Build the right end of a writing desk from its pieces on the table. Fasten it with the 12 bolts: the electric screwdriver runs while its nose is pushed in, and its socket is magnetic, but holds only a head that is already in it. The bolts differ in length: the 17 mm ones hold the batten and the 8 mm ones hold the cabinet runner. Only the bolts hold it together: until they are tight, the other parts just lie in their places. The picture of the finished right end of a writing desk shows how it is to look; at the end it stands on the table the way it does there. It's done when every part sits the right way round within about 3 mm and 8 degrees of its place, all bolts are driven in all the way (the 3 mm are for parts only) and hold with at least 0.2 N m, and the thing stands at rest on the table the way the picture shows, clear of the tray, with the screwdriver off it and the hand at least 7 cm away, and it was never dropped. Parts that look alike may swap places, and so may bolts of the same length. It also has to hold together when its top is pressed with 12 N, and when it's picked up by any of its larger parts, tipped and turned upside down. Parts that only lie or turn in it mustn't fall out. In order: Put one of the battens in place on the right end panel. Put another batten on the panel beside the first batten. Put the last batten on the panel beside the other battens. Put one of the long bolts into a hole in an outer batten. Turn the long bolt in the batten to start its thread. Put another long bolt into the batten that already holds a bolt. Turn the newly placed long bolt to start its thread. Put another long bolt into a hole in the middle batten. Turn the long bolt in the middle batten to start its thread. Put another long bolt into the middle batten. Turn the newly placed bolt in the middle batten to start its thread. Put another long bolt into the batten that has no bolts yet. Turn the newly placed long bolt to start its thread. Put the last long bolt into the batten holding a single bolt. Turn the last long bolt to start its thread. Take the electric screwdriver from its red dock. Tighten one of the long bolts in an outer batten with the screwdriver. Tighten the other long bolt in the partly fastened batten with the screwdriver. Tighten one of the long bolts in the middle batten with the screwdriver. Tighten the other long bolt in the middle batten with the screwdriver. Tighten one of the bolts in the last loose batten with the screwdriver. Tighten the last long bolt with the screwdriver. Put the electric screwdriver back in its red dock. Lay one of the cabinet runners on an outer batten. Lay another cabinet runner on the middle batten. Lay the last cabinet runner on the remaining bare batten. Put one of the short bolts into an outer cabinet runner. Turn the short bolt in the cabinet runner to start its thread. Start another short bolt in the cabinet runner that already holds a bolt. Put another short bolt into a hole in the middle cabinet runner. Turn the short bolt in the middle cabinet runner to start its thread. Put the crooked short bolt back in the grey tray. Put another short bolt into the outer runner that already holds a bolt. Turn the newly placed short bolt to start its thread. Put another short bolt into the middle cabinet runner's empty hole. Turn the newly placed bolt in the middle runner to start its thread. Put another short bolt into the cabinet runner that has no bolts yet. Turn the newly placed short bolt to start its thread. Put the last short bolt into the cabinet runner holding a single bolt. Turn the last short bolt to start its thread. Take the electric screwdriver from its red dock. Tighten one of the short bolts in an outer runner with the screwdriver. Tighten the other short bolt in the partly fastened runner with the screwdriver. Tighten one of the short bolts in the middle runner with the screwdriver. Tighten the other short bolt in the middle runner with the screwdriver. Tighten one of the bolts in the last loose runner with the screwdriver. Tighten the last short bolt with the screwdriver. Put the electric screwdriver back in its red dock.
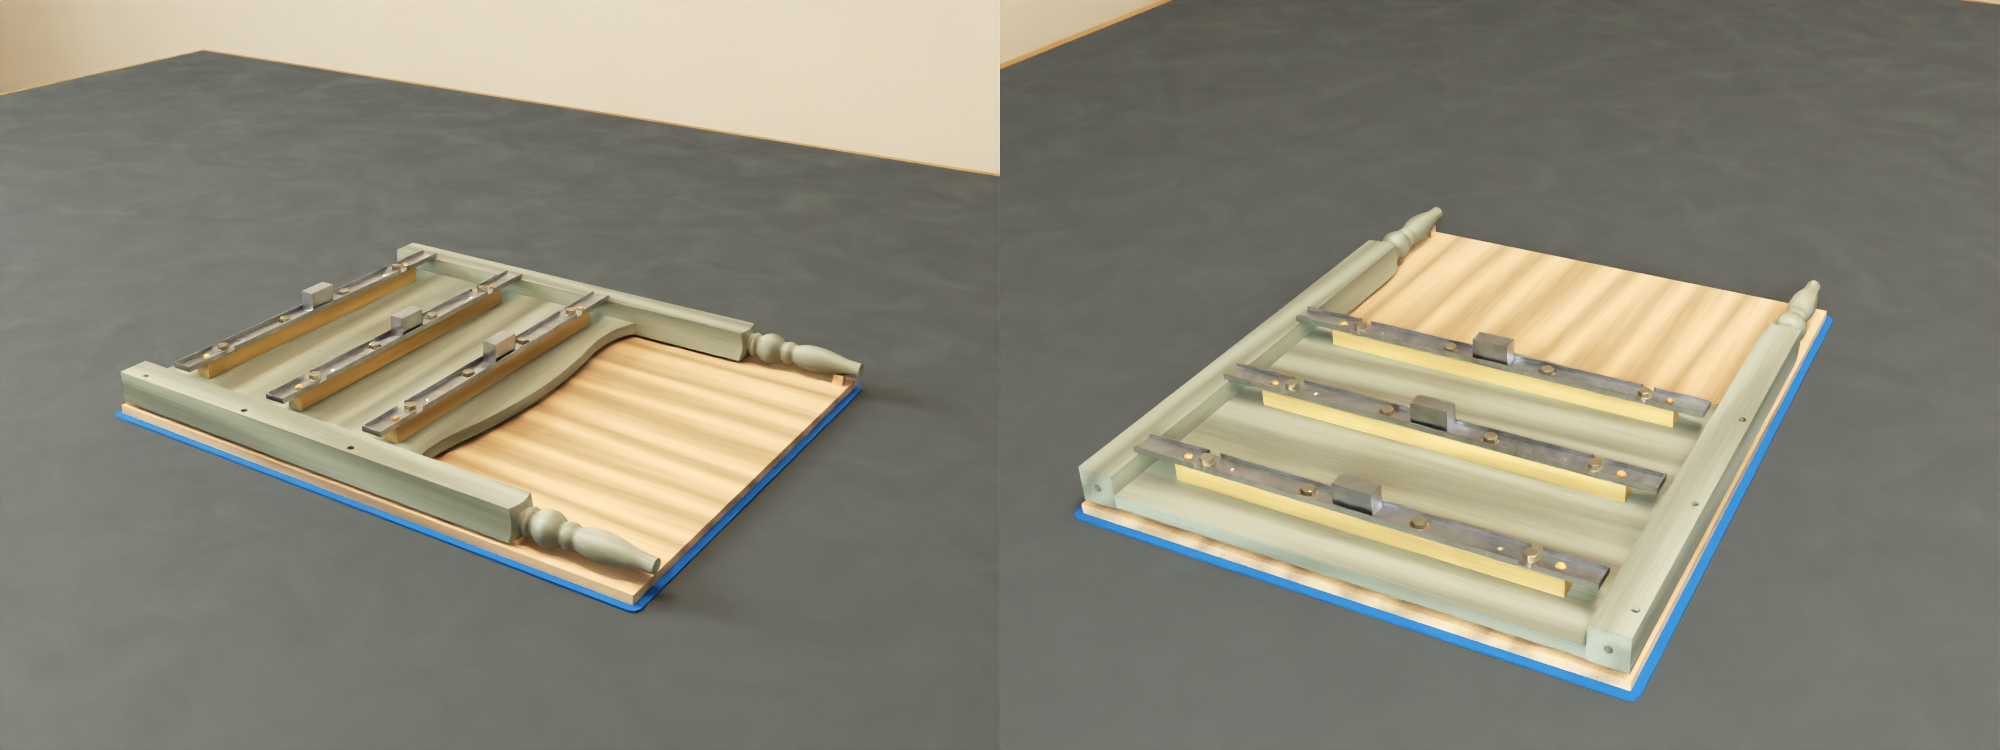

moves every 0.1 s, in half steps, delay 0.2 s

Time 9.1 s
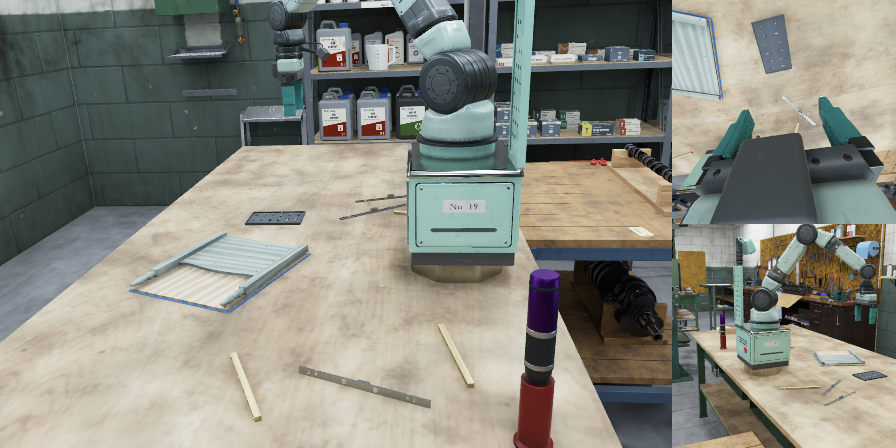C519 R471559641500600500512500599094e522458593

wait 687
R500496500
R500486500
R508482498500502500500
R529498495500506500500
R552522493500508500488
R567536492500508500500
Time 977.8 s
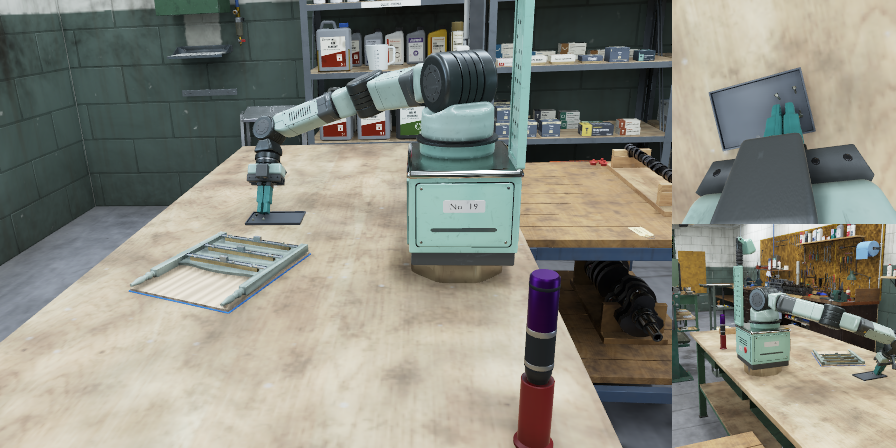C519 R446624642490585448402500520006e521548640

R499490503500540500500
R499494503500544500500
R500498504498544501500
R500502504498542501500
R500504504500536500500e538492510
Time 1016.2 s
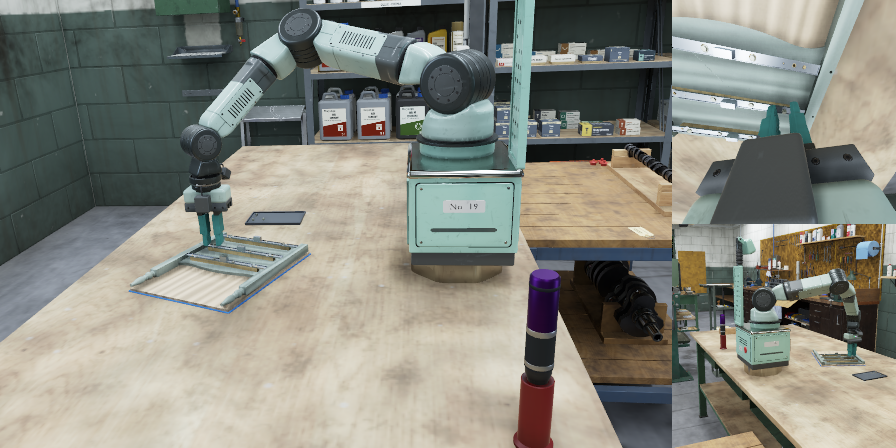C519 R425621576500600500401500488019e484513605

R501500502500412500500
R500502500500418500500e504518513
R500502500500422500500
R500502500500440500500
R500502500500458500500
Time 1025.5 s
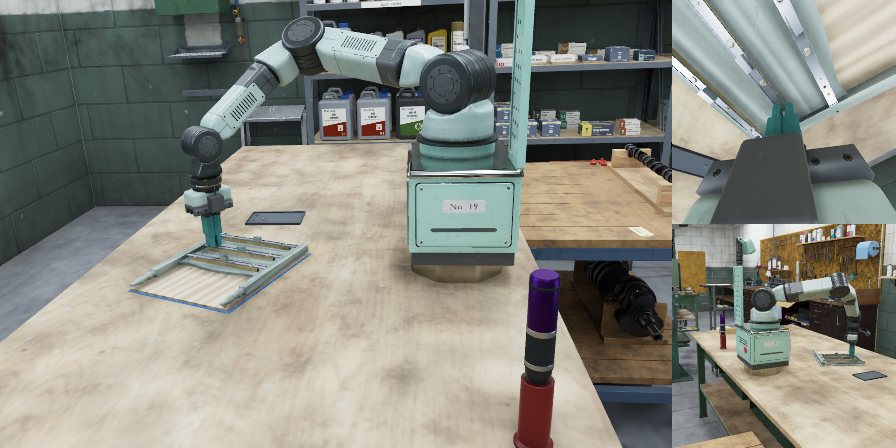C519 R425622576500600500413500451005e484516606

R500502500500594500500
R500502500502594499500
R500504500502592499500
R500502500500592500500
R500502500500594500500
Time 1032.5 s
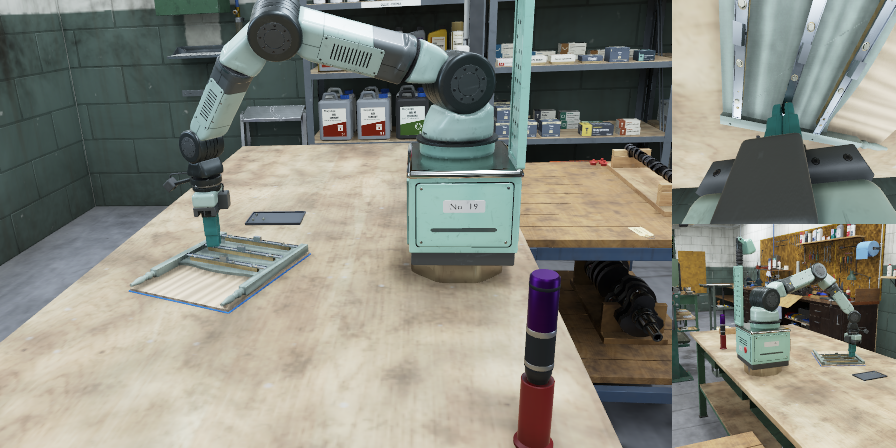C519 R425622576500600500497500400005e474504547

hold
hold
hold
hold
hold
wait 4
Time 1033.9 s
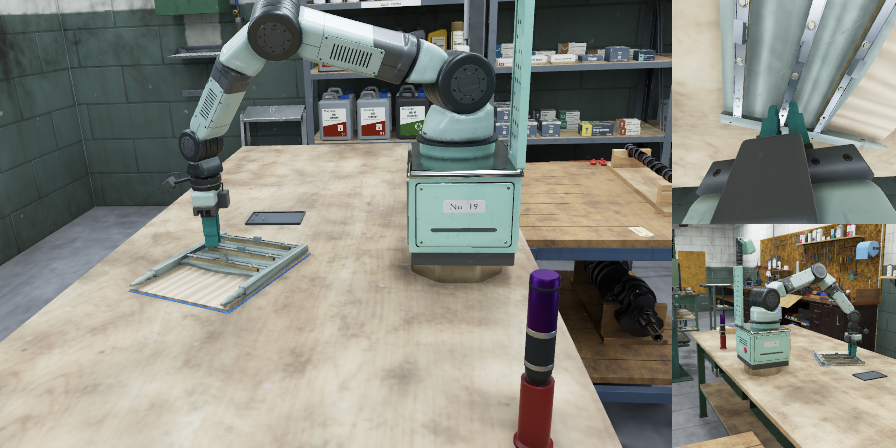C519 R425621576500600500497500400014e474504547

hold
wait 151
R500496500
R500486500500498500500
R503480501500492500500
R504480500500478500500
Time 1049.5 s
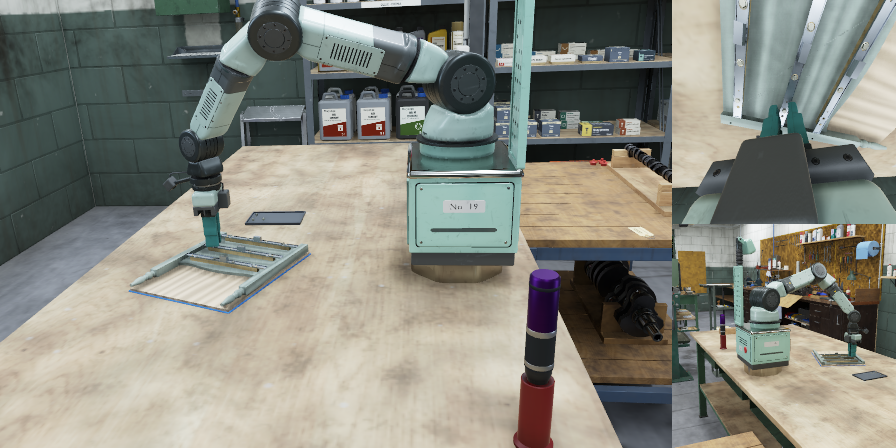C519 R425620576500600500498500400014e474503546

R508482498500464500500
R517486498500452500500
R525488497500442500500
R530490497500438500500
R530492499500438500500
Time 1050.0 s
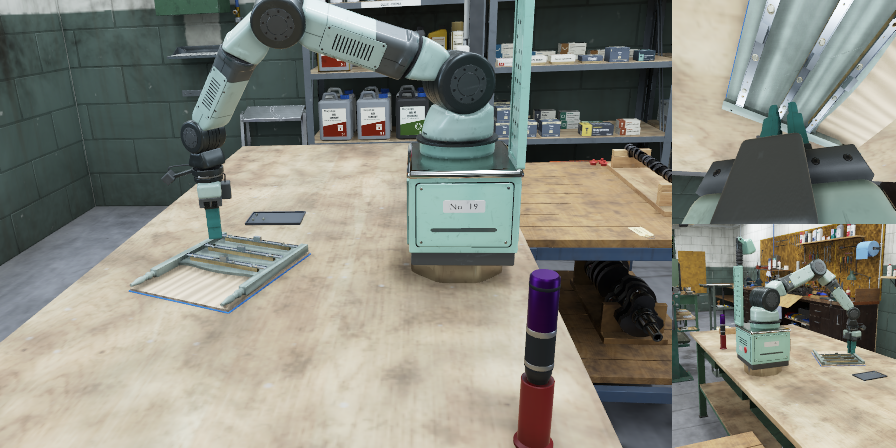C519 R428616576500600500528500404014e476496549

R532492498500438500500
R534494497500438500500
R535496499499436498500
R537496498499436498500
R537498498500438500500
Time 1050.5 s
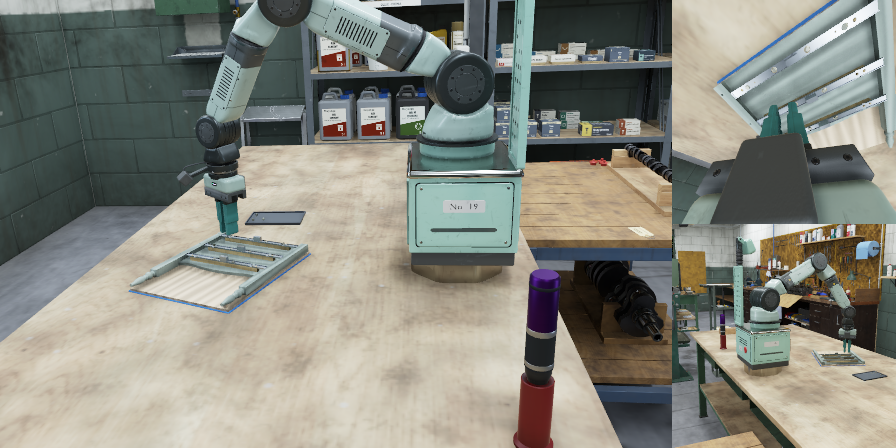C519 R437614575500600500577500436014e480488556

R537498498500438500500
R538500500500438500500
R536500500500436500500
R538502500500436500500
R535502499500438500500
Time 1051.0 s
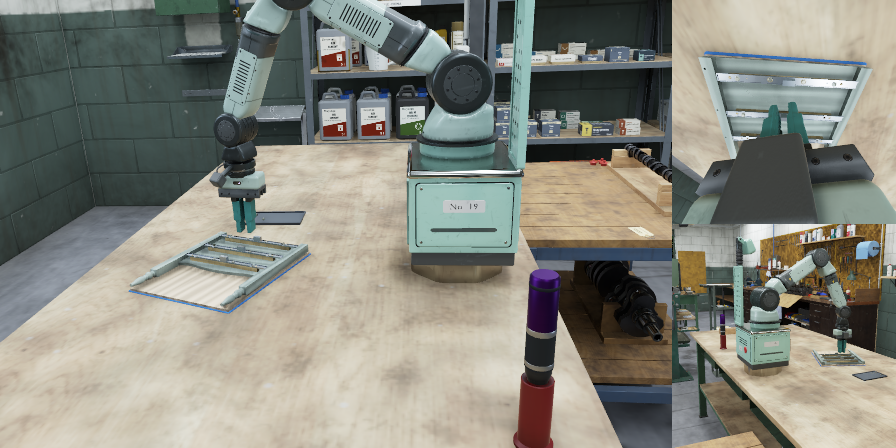C519 R447614575500600500599500490014e484483563

R534502497499438498500
R534504497499438498500
R530506499500440500500
R528506498500444500500
R523506498500450500500
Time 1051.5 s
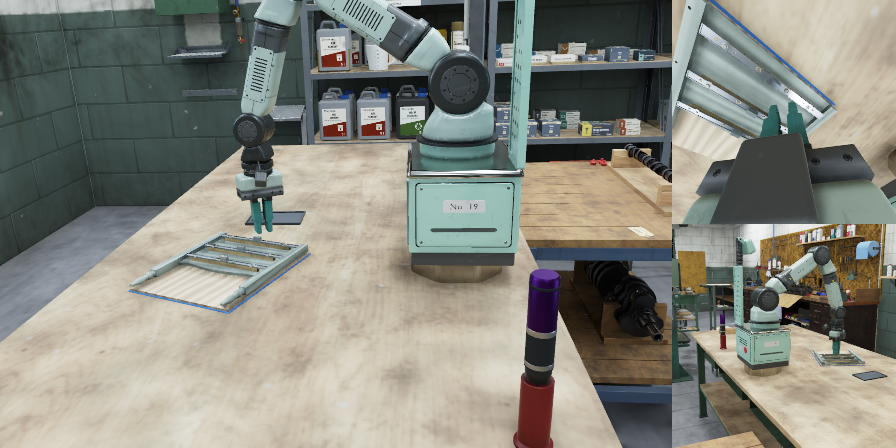C519 R457615574500600500588500547014e486480569

R521508501500456500500
R516510501500460500500
R513508500500468500500
R508506498500476500500
R504506500500482500500
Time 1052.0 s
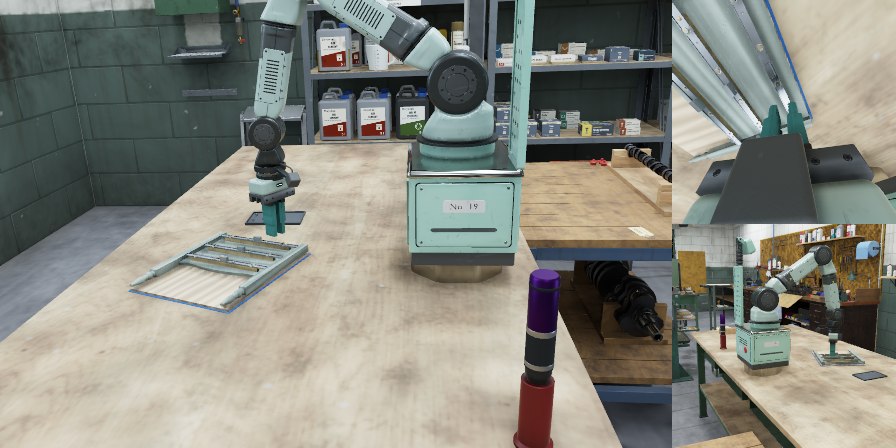C519 R462617574500600500560500580014e487480573

R503506501500486500500
R503504501500490500500
R502502499500492500500
R502502499500494500500
hold
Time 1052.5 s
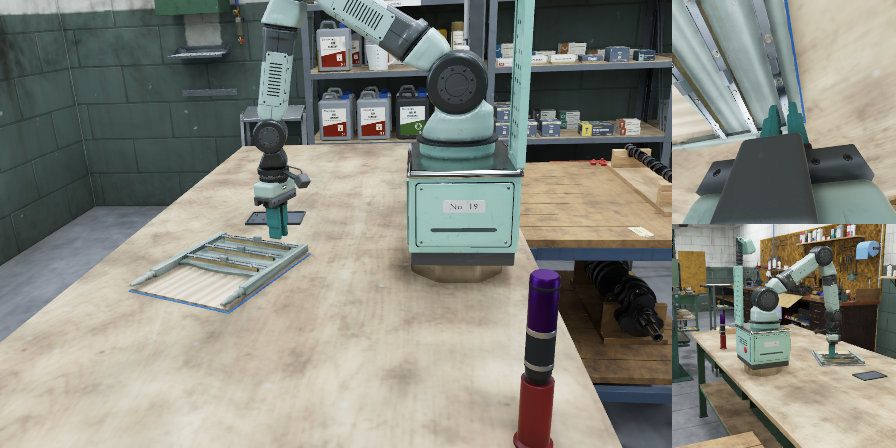C519 R463618574500600500547500588014e486481573

hold
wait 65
R500500500500498500500
R504502498500496500500
R505504497500492500500
R504504498500490500500
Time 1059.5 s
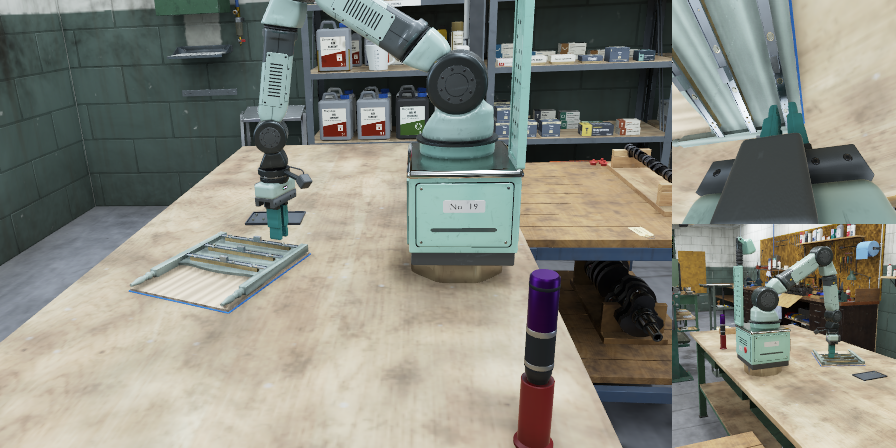C519 R464618574500600500545500589014e486481573

R502504499500490500500
R502506499500492500500
R504506498499494498500
R504508500
R503508501
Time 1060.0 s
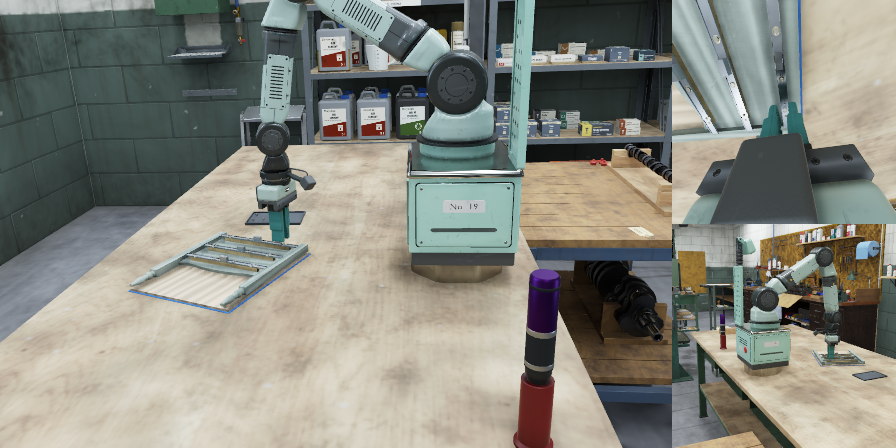C519 R464620574500600499538500593014e486482574

R502506499
R502504499
R500504500
R500504500
hold
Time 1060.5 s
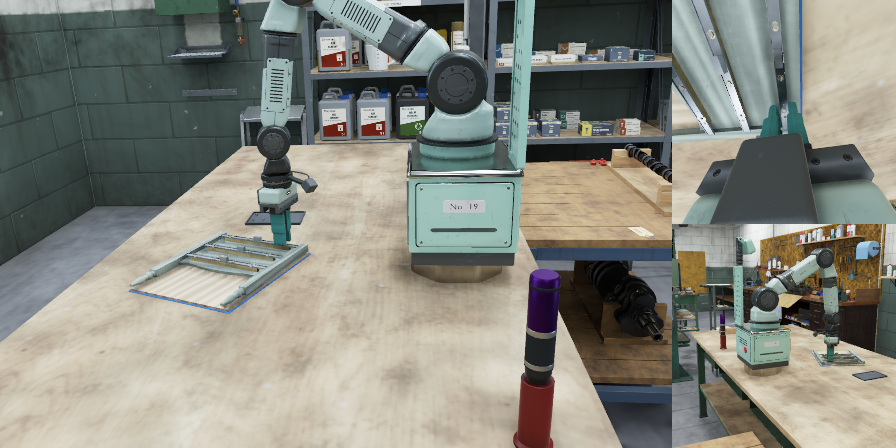C519 R465622574501600499537500593014e485484574

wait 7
R499500498
hold
hold
hold
hold
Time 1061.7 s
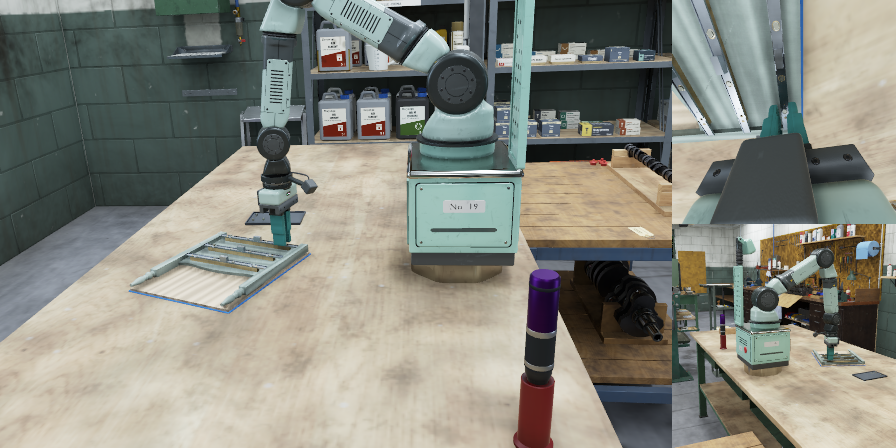C519 R465622573501600499537500593014e485484574

hold
hold
hold
hold
hold
R501502502
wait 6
R500500500500500500497
hold
hold
R500500500500500500497
hold
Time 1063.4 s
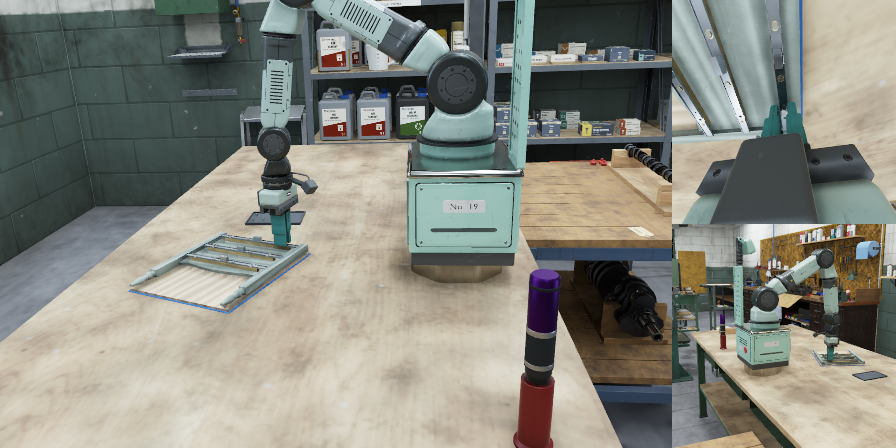C519 R465622574501600499537500593011e484484574

R500500500500500500497
hold
hold
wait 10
R500498500
hold
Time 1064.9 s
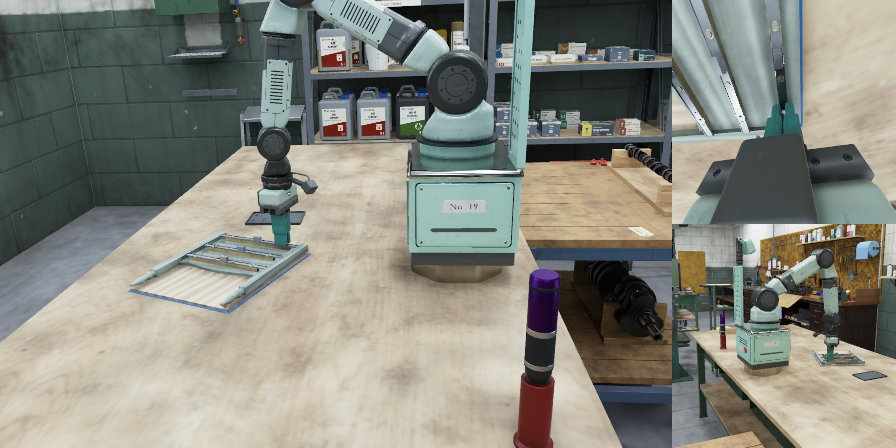C519 R465622574501600499537500593006e484484574

R498500501
R498500501
R498498501
hold
R498498501
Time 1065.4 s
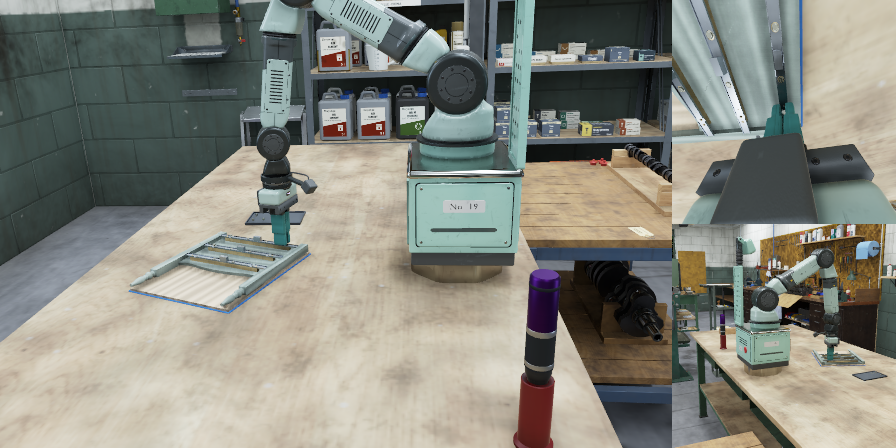C519 R465622574501600499537500593006e485484574

R498496501
R498496501
R498496501
hold
hold
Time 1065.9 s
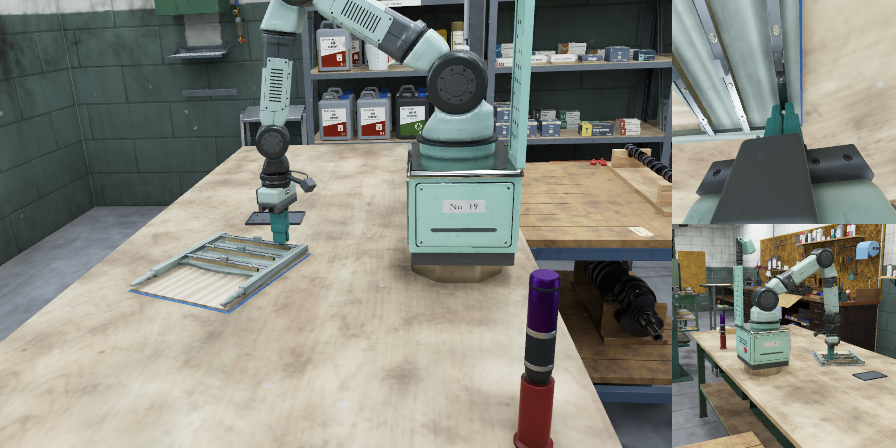C519 R464621574501600499537500593006e485483574

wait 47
R500498500
R500490500
R501482502503502501500
R499476507503514501500
R499476516500530500500
R497478530500544500500
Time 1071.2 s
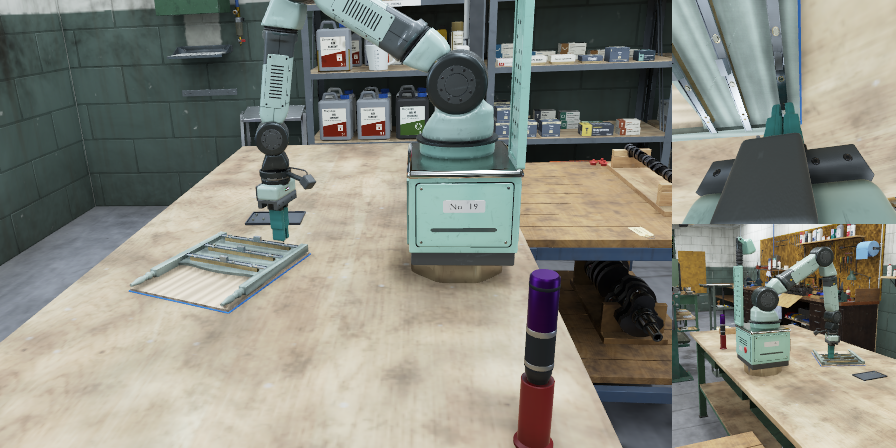C519 R464618574500600500539500592006e487480573

R496482542500552500500
R495482554500556500500
R495484563500560500500e517494539
R494490570500562500500
R493496572500562500500
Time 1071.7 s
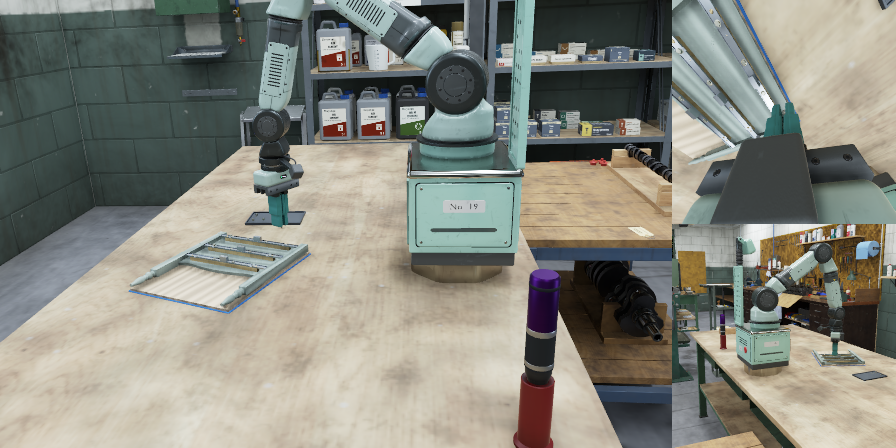C519 R463612585500600500575500566006e491477580

R494498574500560500500
R494498579500562500500
R494500574500560500500
R493504572500562500500
R495506572500562500500
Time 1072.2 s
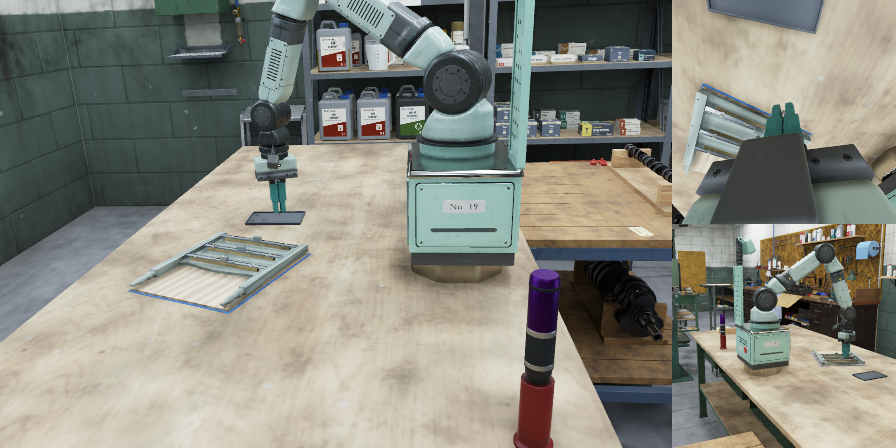C519 R461611605500600500599500513006e492480589

R495508572501562502500
R496514569501558502500
R494518565502556499500
R496522560502554499500
R494522552500550500500
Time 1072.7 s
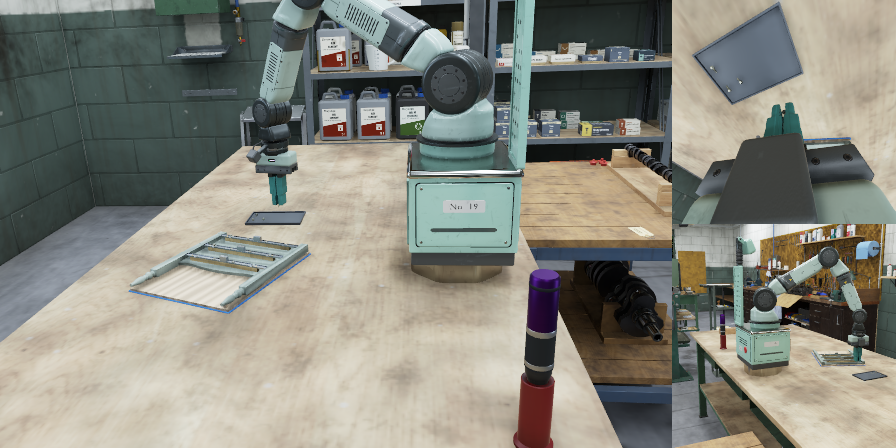C519 R459614624500600500590500457006e490487595

R496522542500544500500
R498522532501536502500
R500522522501528502500
R499522516500524500500
R498518510500518500500
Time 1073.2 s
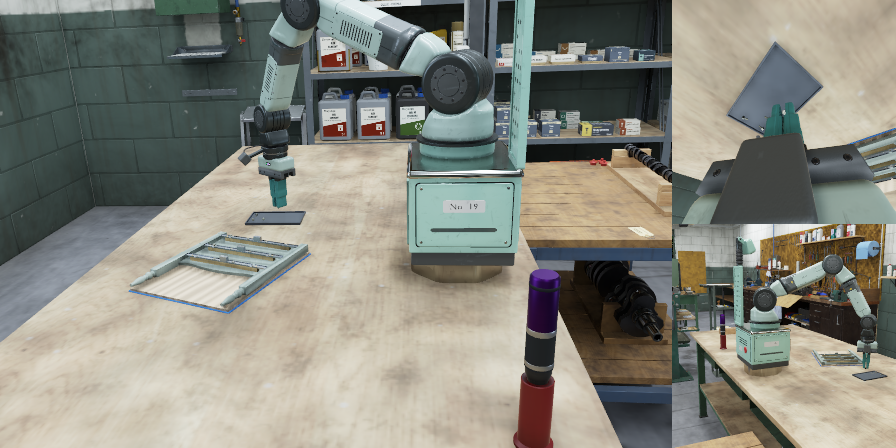C519 R458620636500600500565500424006e487496599

R499516507500512500500
R502512504502508499500
R501510502500506500500
R500508500500506500500
R501506502
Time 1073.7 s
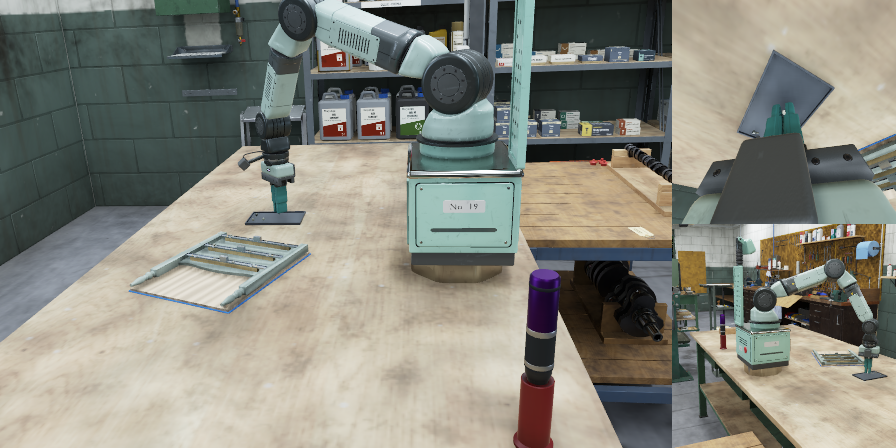C519 R458624638500600500554500416006e486500599

hold
R500500500
hold
hold
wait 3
R500502500
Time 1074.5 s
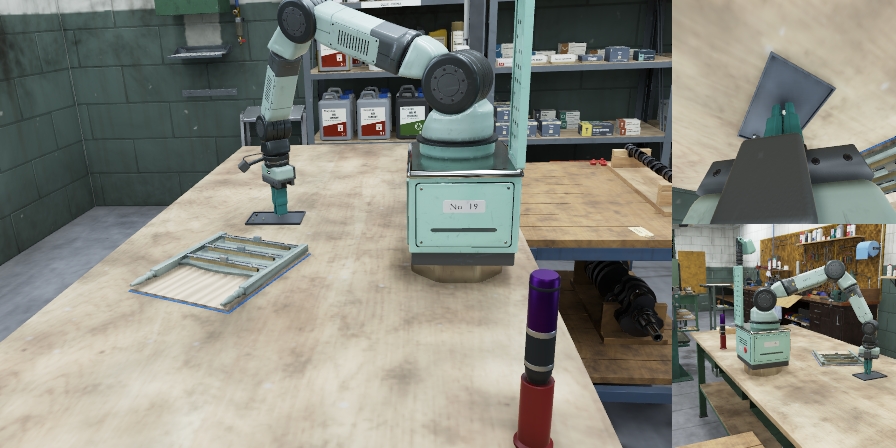C519 R458625638501600500553500415006e485500599

R498504501
R500506500
hold
R500502500
R500502500
hold
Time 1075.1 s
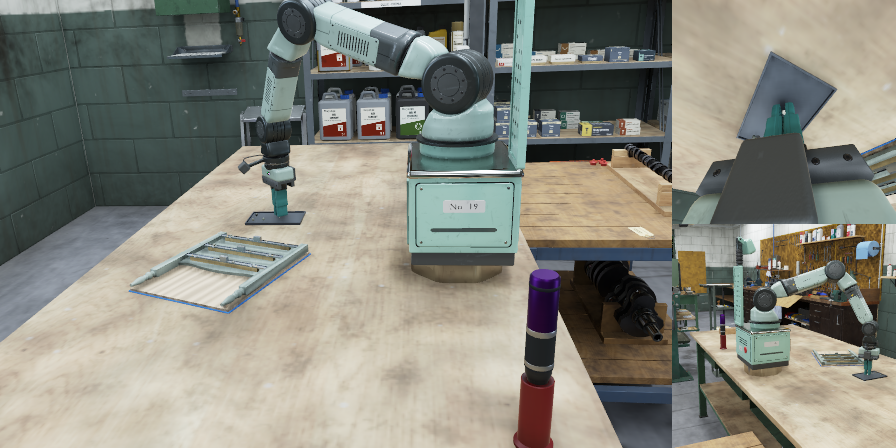C519 R458626638501600500553500415006e485501599

hold
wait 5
R500500500500502500507
hold
hold
hold
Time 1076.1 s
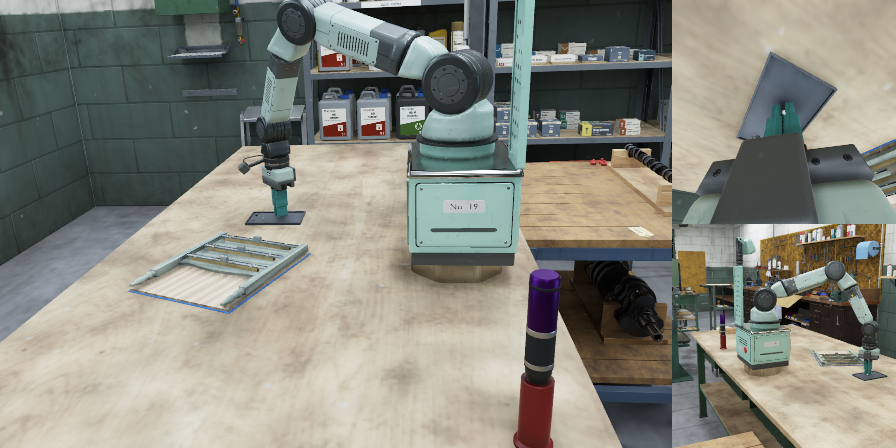C519 R458626638501600500552500415013e485501599

hold
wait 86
R500496500
R500486500
R500474500500494500500
R497458499503484496500
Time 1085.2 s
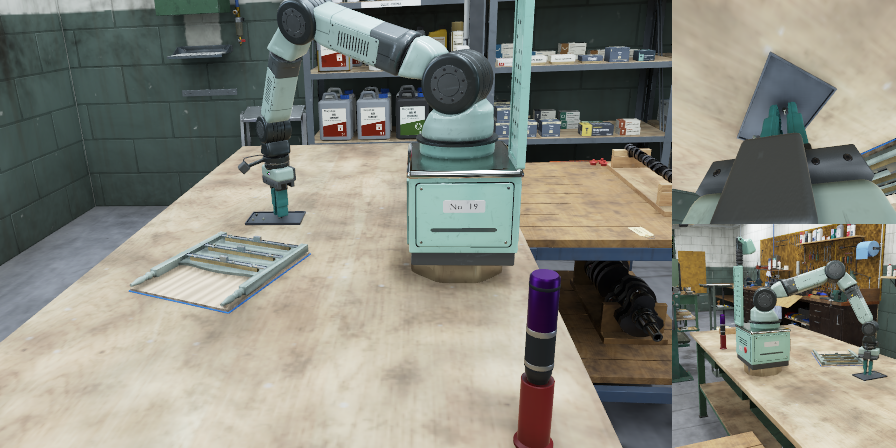C519 R458625638501600500552500415013e485500599

R495448498505470493500
R488448499510458488500
R487456500514448487503
R479466499514442487500
R478476500516442488500
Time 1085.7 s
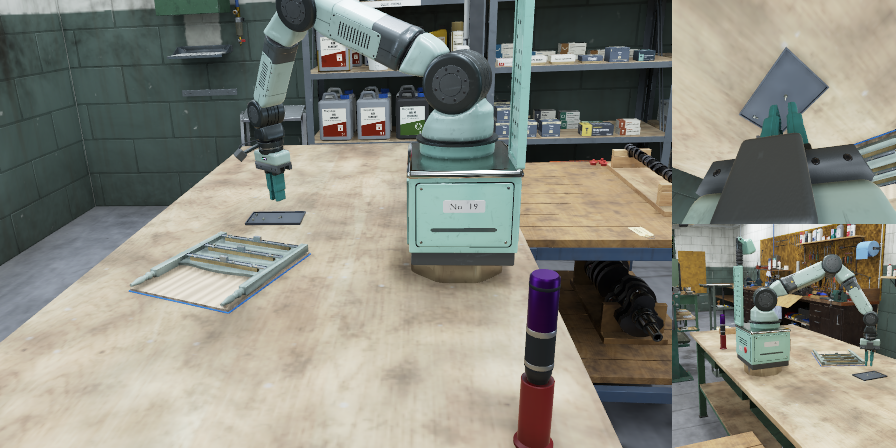C519 R456613638506599508576501435013e485493591

R476484501518440491495
R478494500519442493500
R478500500517444494500
R479506499518448496500
R482510500517452498500
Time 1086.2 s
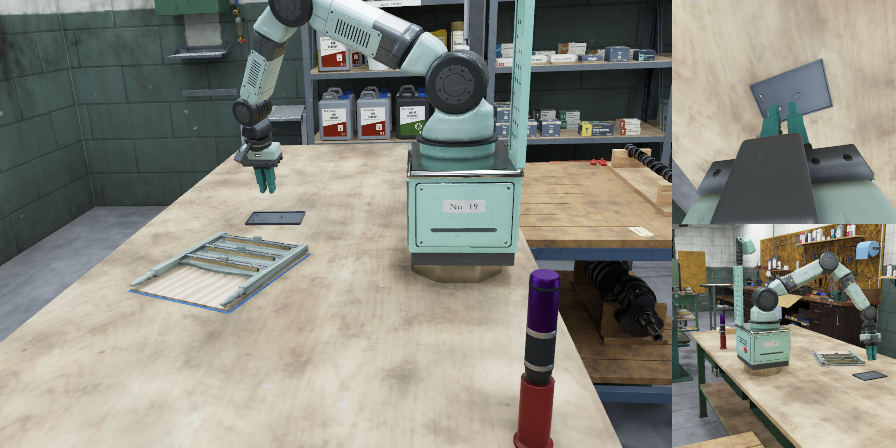C519 R450609638504596528599500485011e482491582

R486514498513458500500
R491516500512464501500
R493516499510470502500
R493516499508478503500
R496514500505484502500
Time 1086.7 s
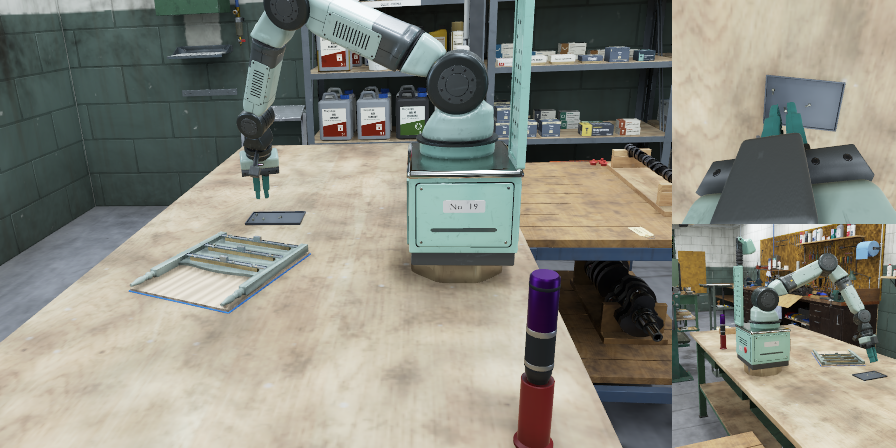C519 R446613638491591539597500524011e480493577

R497514499504486503500
R500512500503490501500
R500510500503494501500
R498508501503496501500
hold
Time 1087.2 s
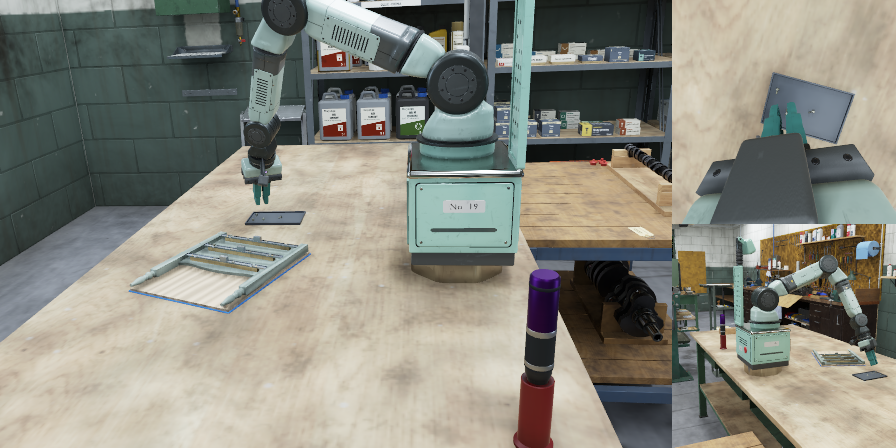C519 R446616637486590541594500533011e479495577

hold
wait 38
R500500500500500500503
R502504495503500501500
R505508491505500502500
R504512489511500504495
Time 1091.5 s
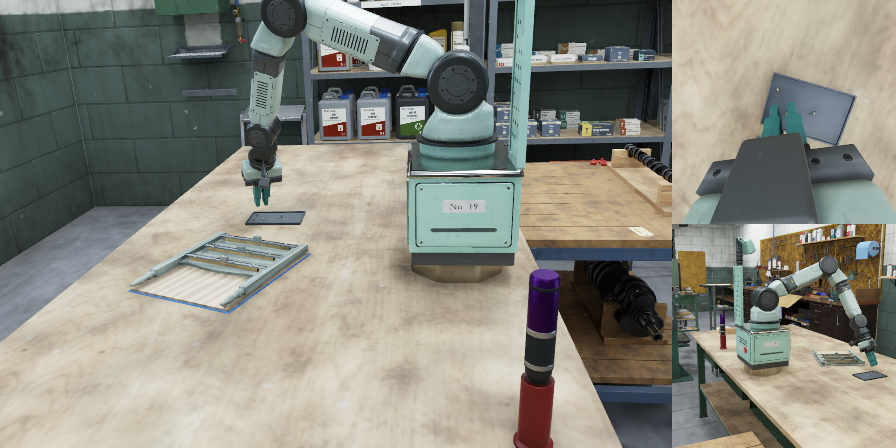C519 R446617637485590542594500534014e478496576

R503512492516502506500
R501510493523502507495
R503508496529504508500
R501506497531504509500
R502504499531504509500
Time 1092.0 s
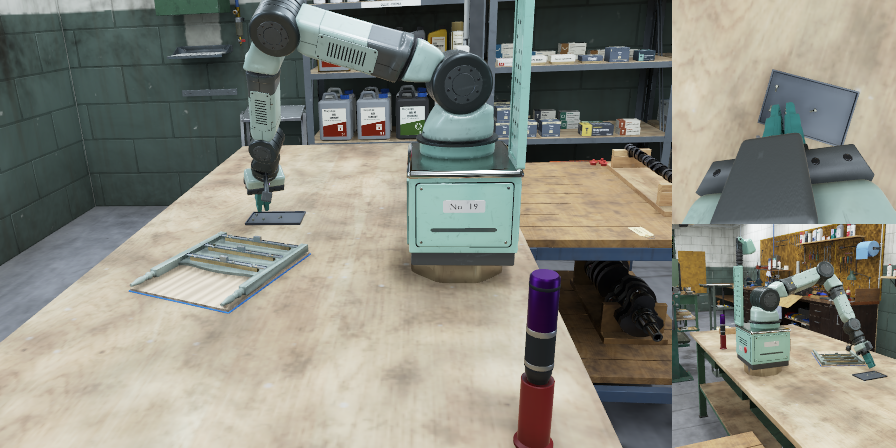C519 R446620635481580557595500533008e472507556

R499502498529502508500
R500502500524502508497
R502502499521502507500
R502502499518502505500
R500502500513502505500
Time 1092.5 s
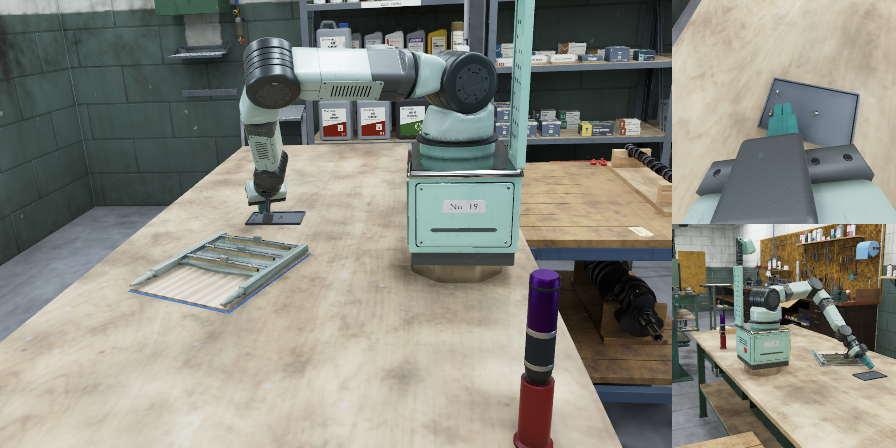C519 R446621635477563574595500530000e471528533

R499504498511500504500
R499506498507500501500
R499508498
R500510500
R502510499
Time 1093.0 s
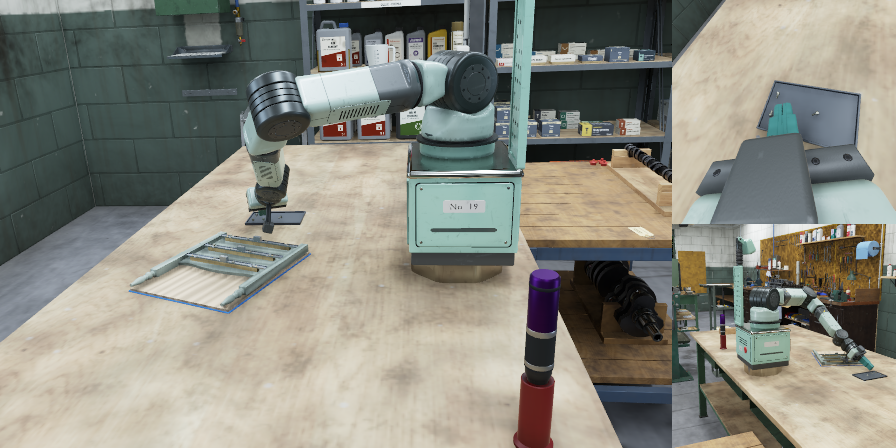C519 R446622635476556579596500529000e474539525

R502506499
hold
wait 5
R500502500
R498506501
R499508503
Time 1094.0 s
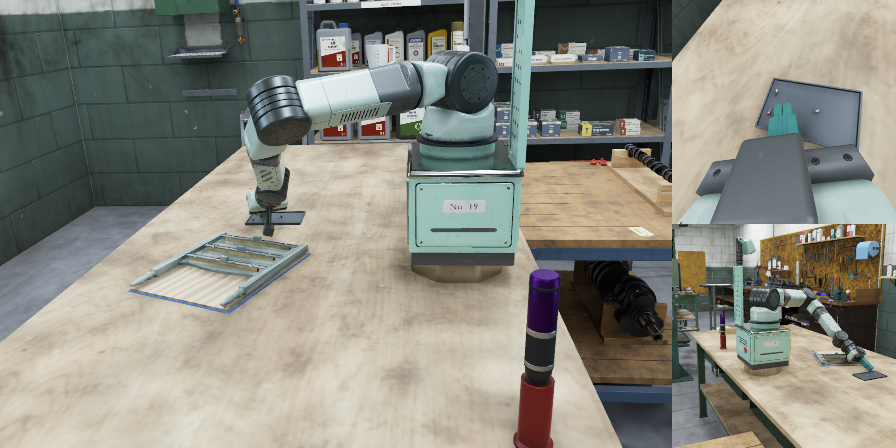C519 R446623634476556579596500529000e474540525

R500508504
R501506502
R501504502
R499502503
R497500504
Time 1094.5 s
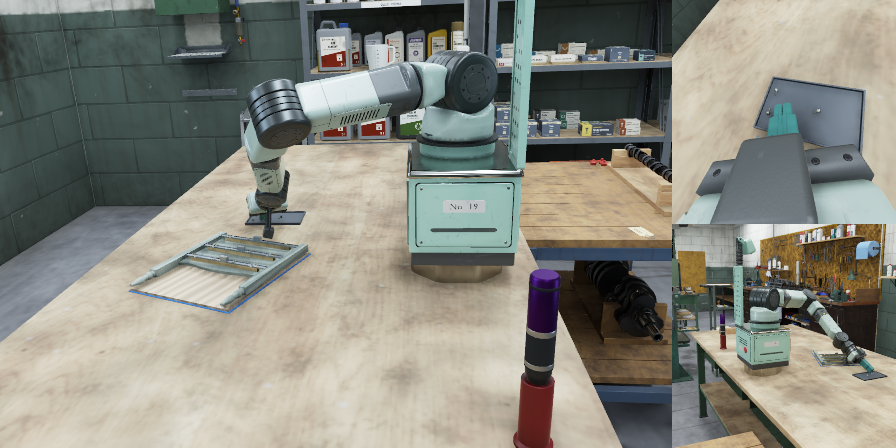C519 R446625635476556579596500529000e474542526

R497500504
R499500503
hold
hold
hold
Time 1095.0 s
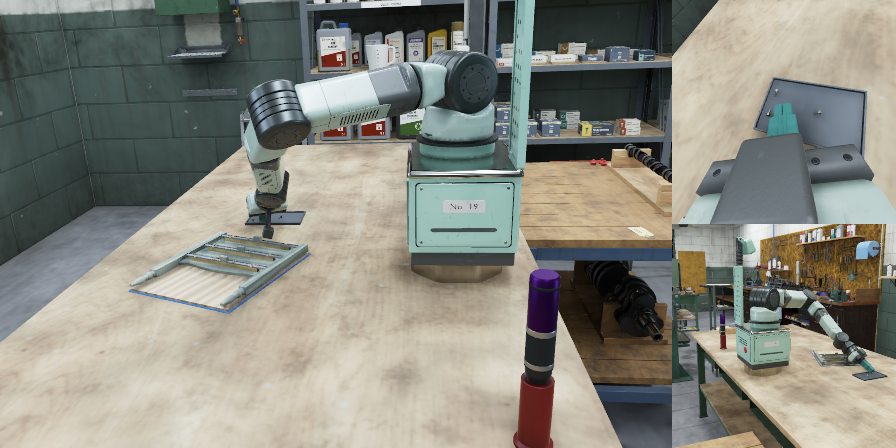C519 R446625636476556579596500529000e473542527

hold
hold
hold
hold
hold
R500500500500500500510
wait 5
R499500503
R500500504
R500498504
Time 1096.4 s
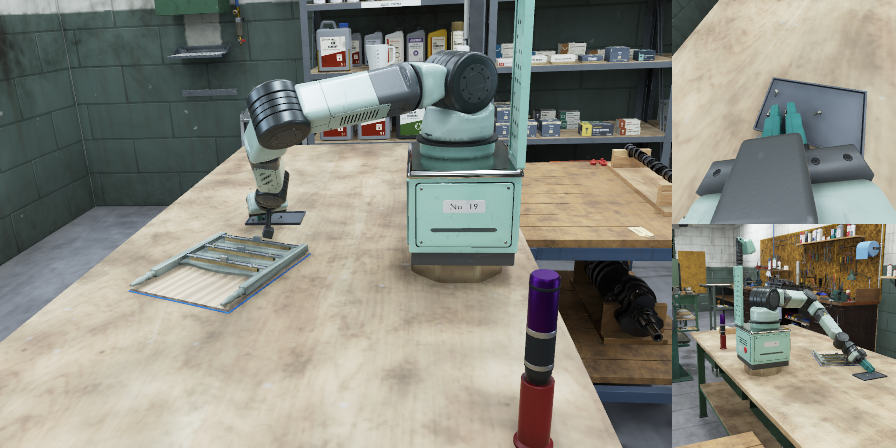C519 R446625636476556579596500529010e473542527

R500498504
R499500503
hold
hold
hold
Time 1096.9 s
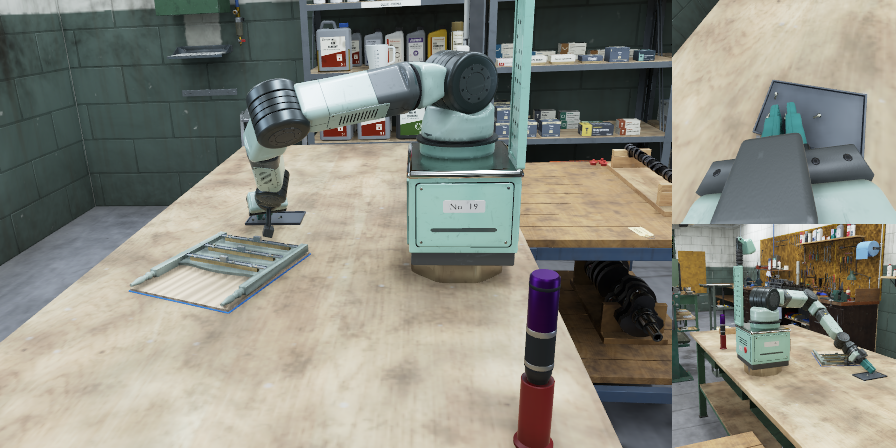C519 R446625637476556579596500529010e473542528

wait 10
R502502499
hold
hold
hold
hold
hold
hold
hold
hold
R500500500500500500497
hold
hold
hold
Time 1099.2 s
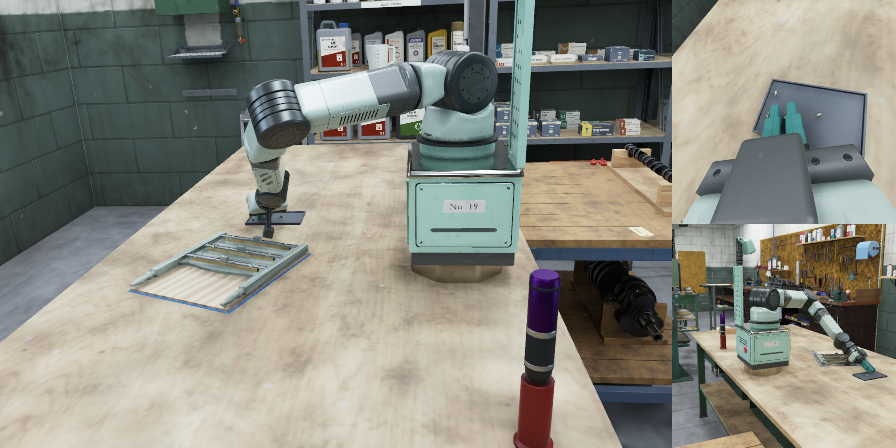C519 R446625637476556579596500529006e473542527

hold
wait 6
R500500500500500500497
hold
hold
R500500500500500500507
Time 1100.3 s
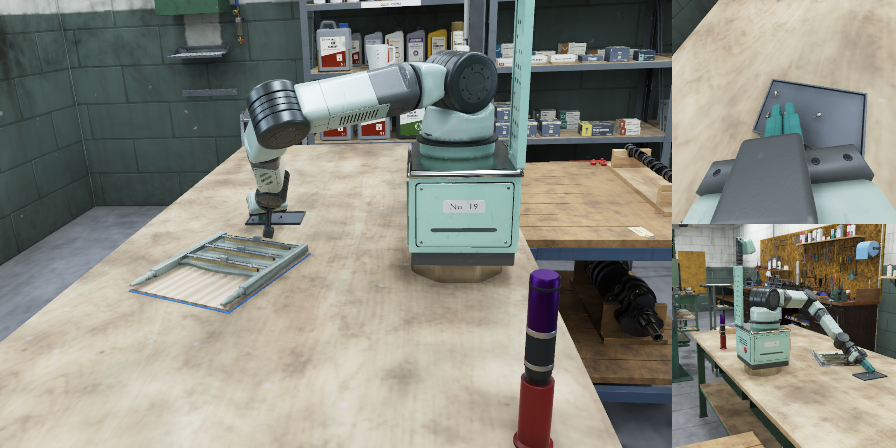C519 R446625637476556579596500529006e473542527

hold
hold
hold
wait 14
R500496500
R500486500
